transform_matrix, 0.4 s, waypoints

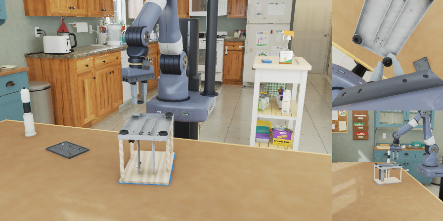R 428 -21 213, 0 0 -100, 85 -53 0, 27. Base. Camera 1422 394 484, -92 -29 -28, -30 95 0
matrix: 0.526 0.851 -0.003 0.428 0.851 -0.526 0.000 -0.021 -0.001 -0.003 -1.000 0.213; gripper: 0.027
base: 0.000 0.000 0.000

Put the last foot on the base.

matrix: 0.518 0.855 -0.004 0.432 0.855 -0.518 0.000 -0.031 -0.002 -0.003 -1.000 0.208; gripper: 0.000
